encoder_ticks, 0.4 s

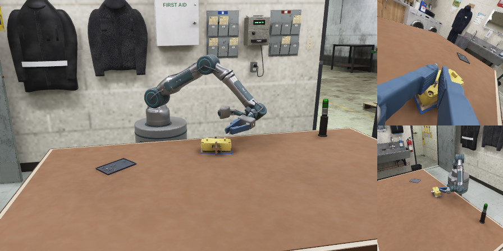R joints -84 53 83 -69 94 -49, 318 535 99, 89 -41 -19, -39 -91 14, 6. Torso joints 17. Base. Camera 1722 885 550, -89 -36 -28, -36 93 -2
1090,2655,2990,1267,3121,1491,6,17,0,0,2048

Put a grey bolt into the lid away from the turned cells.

1090,2666,2989,1268,3117,1500,0,17,0,0,2048
